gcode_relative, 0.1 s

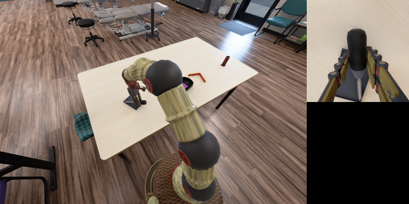R 595 226 58, -6 -13 -99, -92 40 0, 36. Base. Camera 51 185 793, 58 -8 -81, -13 -99 0

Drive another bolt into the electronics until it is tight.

G91 G1 X0.7 Y1.5 Z-0.3 A0.0 B0.0 C0.0 S0.0
